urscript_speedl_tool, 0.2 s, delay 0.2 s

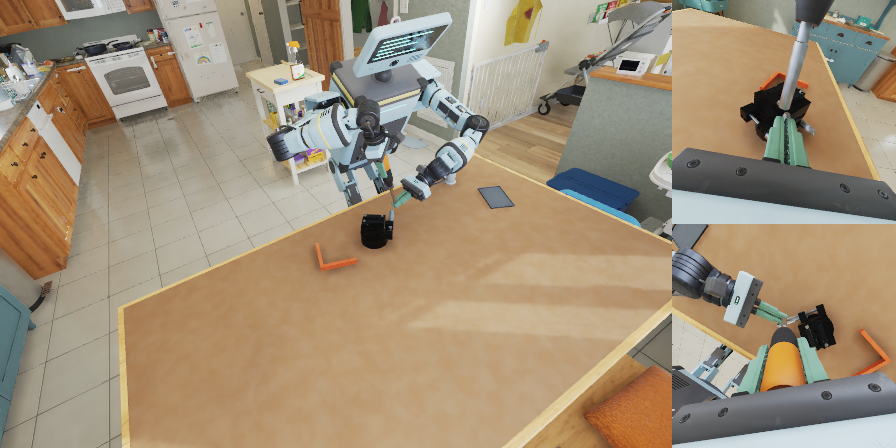R 105 564 962, 24 96 12, -34 20 -92, 36. L 147 730 990, -82 38 -44, -48 0 88, 3. Base. Camera 1617, -7 63 77, 99 11 0

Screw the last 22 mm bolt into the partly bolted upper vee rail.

speedl(in_tool([-0.023, -0.002, 0.028, 0.00, 0.00, 0.00]), a=5) # right
rq_move(255) # right
speedl(in_tool([0.000, 0.000, 0.000, 0.00, 0.00, 0.00]), a=5) # left
rq_move(255) # left
set_base([0.000, 0.000, 0.00])
